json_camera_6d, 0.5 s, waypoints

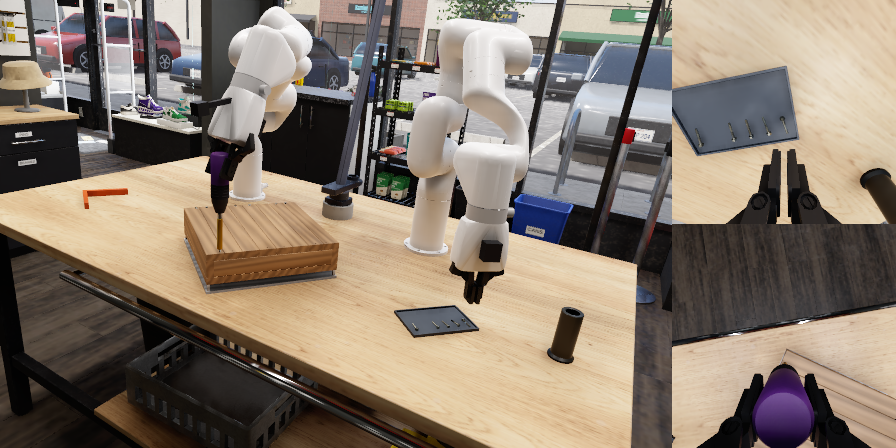R -225 -116 976, -34 94 0, -75 -27 60, 36. L 276 133 986, -7 95 29, 99 3 13, 6. Camera 522, 9 -94 -34
{"right": {"position": [-0.225, -0.116, 0.976], "rotation": [-0.566, -0.200, -0.800, -0.752, -0.272, 0.600], "gripper": 0.036}, "left": {"position": [0.276, 0.133, 0.986], "rotation": [-0.119, -0.295, 0.948, 0.990, 0.033, 0.135], "gripper": 0.006}}

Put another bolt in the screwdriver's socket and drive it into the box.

{"right": {"position": [-0.226, -0.107, 0.979], "rotation": [-0.565, -0.202, -0.800, -0.752, -0.273, 0.600], "gripper": 0.001}, "left": {"position": [0.270, 0.132, 0.987], "rotation": [0.474, -0.242, 0.847, 0.877, 0.214, -0.430], "gripper": 0.009}}
